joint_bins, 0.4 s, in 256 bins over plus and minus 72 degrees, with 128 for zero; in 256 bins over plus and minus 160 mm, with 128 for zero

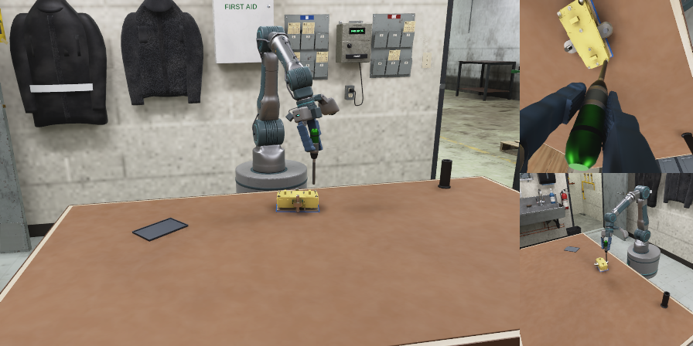R joints -36 2 115 14 47 -40, 393 313 212, 12 30 -95, -93 37 0, 30. Torso joints 17. Base. Camera 1818 651 550, -89 -35 -28, -36 93 -2

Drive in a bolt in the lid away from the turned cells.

127 129 129 128 126 128 1 128 128 128 128
